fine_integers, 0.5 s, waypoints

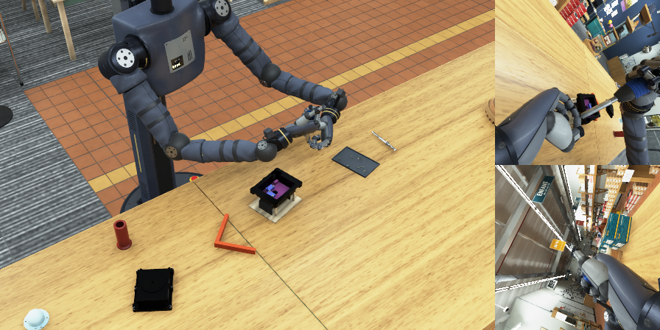R 616 97 345, -28 80 53, 94 33 0, 0, tips 69 93 80, 21 37 75, 5 29 65, -11 28 64, -28 40 74. L 585 115 144, -39 -92 -7, -86 33 39, 0, tips 18 -41 106, 19 -53 107, 7 -45 62, -10 -43 56, -22 -41 51. Base. Camera 1418 -1171 1415, -48 56 -67, 76 65 -1
61573,9727,34479,-6203,-8787,-11248,0,6901,9315,7952,2119,3653,7489,530,2927,6502,-1074,2809,6397,-2796,3973,7415,58475,11500,14391,11861,-11826,5795,0,1818,-4078,10560,1898,-5335,10713,673,-4500,6239,-982,-4285,5586,-2172,-4137,5084,0,0,0

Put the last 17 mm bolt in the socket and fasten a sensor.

61516,9731,34599,-6288,-8909,-11268,0,6421,9525,7928,2146,3835,7136,536,3212,6008,-1099,2988,5994,-2830,4095,7231,58400,11550,14611,11371,-11887,5266,0,1862,-4572,10259,2006,-4943,10459,674,-4503,6234,-993,-4310,5573,-2135,-4138,5079,2,-1,2
